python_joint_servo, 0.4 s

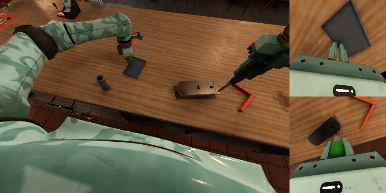R joints 97 60 -72 114 141 -131 -71, 465 -287 201, -1 0 -100, -13 -99 0, 35. L joints 87 35 -86 82 109 -100 -162, 577 207 30, 0 0 -100, -87 -50 0, 9. Torso joints 232. Base. Camera 172 13 482, 40 9 -91, 23 -97 0
right.servo_j([1.697, 1.044, -1.253, 1.995, 2.458, -2.281, -1.232])
right.gripper.move(0.035)
left.servo_j([1.519, 0.615, -1.500, 1.437, 1.896, -1.745, -2.828])
left.gripper.move(0.009)
torso.move(0.232)
base.move(0.000, 0.000, 0.000)

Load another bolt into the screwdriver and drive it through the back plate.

right.servo_j([1.695, 1.043, -1.252, 1.998, 2.456, -2.279, -1.230])
right.gripper.move(0.025)
left.servo_j([1.516, 0.602, -1.499, 1.417, 1.894, -1.743, -2.838])
left.gripper.move(0.012)
